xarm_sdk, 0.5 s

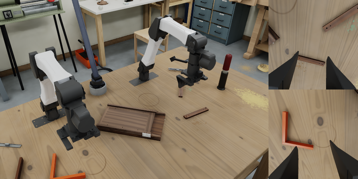R 398 -298 127, 2 -2 -100, 1 100 -2, 75. L 386 311 128, 1 -1 -100, 6 100 -1, 66. Camera 1027 -464 782, -67 47 -58, 59 81 -2
right.set_servo_cartesian([397.7, -298.4, 126.9, -178.7, 1.2, 179.6])
right.set_gripper_position(850)
left.set_servo_cartesian([386.0, 311.0, 128.3, -179.4, 0.8, 176.4])
left.set_gripper_position(748)

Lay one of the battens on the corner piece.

left.set_servo_cartesian([323.2, 379.6, 101.4, -180.5, 0.8, 146.5])
left.set_gripper_position(464)
